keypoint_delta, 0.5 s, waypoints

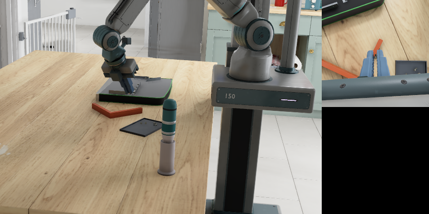R -88 486 1784, 32 85 41, 90 -13 -42, 6. Base. Camera 581, 1 29 96, 100 -4 0

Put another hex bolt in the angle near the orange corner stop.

R474490708439532377432537391 B500500500
